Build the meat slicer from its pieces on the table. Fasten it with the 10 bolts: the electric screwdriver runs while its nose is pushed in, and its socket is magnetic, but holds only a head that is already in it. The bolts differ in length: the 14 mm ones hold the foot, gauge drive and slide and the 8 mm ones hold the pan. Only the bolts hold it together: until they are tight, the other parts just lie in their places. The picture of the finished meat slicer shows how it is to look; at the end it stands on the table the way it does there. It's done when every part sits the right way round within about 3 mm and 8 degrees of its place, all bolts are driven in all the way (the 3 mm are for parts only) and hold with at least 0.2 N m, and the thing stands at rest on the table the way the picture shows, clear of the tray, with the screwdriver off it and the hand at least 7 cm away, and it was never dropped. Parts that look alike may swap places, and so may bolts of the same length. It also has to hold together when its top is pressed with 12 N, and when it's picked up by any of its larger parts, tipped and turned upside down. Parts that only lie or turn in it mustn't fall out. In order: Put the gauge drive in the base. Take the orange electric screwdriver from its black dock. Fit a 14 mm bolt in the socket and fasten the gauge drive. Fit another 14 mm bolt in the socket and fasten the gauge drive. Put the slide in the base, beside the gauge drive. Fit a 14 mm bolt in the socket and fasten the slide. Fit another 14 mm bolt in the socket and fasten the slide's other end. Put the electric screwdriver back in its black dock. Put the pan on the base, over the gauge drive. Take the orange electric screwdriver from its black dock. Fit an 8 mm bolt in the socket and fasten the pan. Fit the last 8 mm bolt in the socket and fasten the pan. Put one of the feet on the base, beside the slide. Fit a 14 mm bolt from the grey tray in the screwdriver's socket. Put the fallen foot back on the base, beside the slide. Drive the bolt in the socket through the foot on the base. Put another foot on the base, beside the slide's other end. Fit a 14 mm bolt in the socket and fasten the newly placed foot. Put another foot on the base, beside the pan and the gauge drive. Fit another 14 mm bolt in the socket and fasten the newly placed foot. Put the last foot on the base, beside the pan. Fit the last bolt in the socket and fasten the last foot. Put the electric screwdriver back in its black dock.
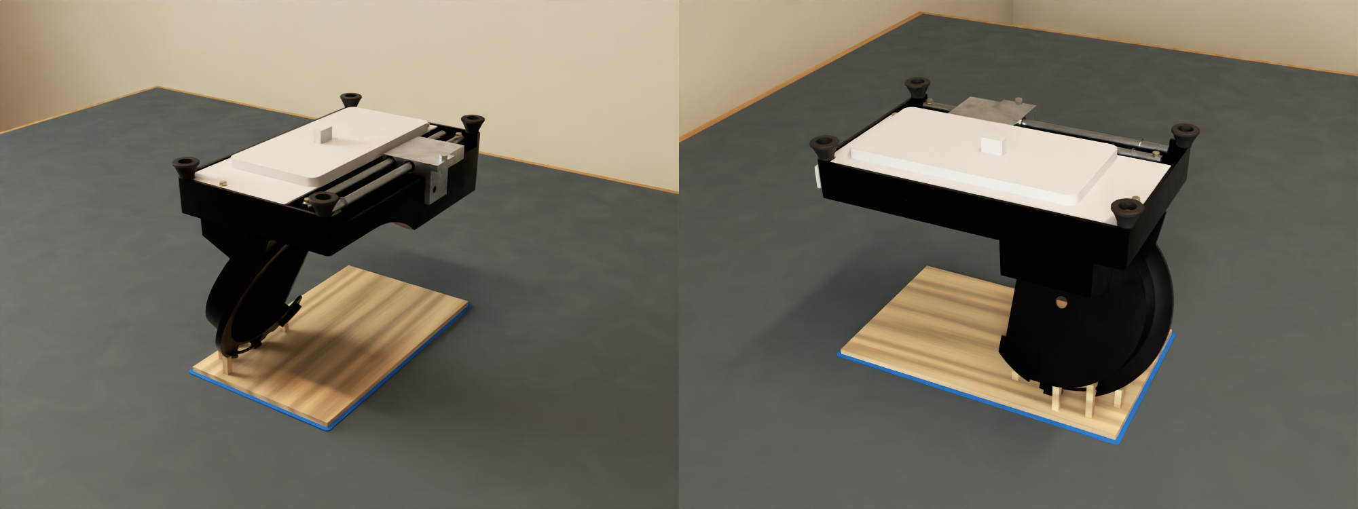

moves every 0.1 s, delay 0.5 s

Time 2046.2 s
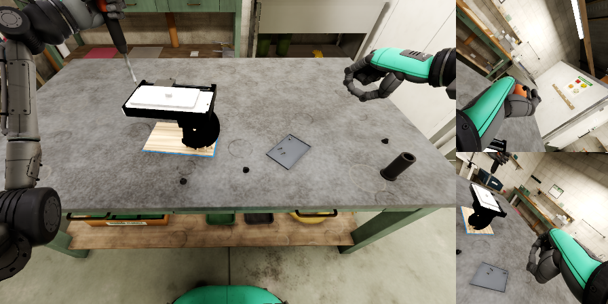C550 R571562343476591535447458573000t518541606i520552607m507544565r490543557l478541552e618568241 L449522380598492518519509402000t536436603i520464570m506465570r491468564l478468559e416576278

hold
hold
Li502491485m500492487
hold
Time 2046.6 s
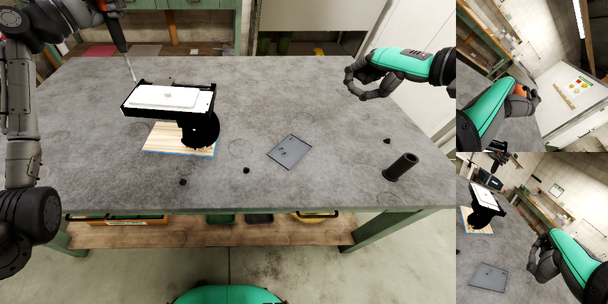C551 R571562343475591534447458574000t517541606i520552607m507544565r490543557l478541552e618568239 L449522379598492518519509402000t536436603i519464570m505465570r491468564l478468559e416576276

hold
hold
hold
Lr499488491
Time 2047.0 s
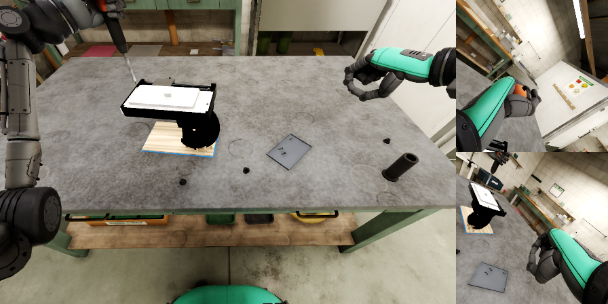C551 R571562343476591534447458574000t518541606i520552607m507544565r490543557l478541552e618568239 L449523379598492518519508402000t536436603i519464570m505465570r491468564l478468559e416576276

Lm501492488
hold
hold
hold
